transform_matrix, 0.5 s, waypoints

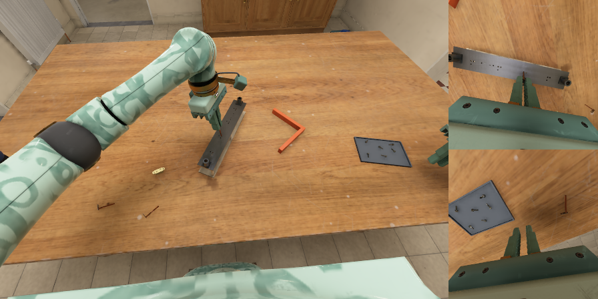R 377 -621 61, -15 14 -98, -40 -92 -7, 13. L 525 -15 100, -9 -18 -98, -88 47 -1, 6. Base. Camera 171 -6 515, 54 -5 -84, -8 -100 0
right matrix: 0.907 -0.395 -0.148 0.377 -0.377 -0.916 0.138 -0.621 -0.190 -0.069 -0.979 0.061; gripper: 0.013
left matrix: -0.458 -0.885 -0.086 0.525 -0.867 0.466 -0.176 -0.015 0.196 -0.006 -0.981 0.100; gripper: 0.006
base: 0.000 0.000 0.000

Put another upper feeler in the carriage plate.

right matrix: 0.952 -0.305 -0.020 0.358 -0.305 -0.952 0.017 -0.714 -0.025 -0.010 -1.000 0.033
left matrix: -0.458 -0.885 -0.087 0.525 -0.867 0.466 -0.176 -0.015 0.196 -0.005 -0.981 0.100; gripper: 0.000
